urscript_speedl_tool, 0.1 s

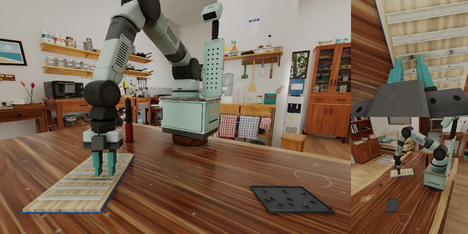R -205 232 433, -2 100 -2, -100 -2 -6, 28. Camera 270, 0 16 99, 100 -1 0

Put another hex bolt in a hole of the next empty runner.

speedl(in_tool([0.078, -0.069, -0.055, -0.32, -0.06, -0.73]), a=5)
rq_move(179)
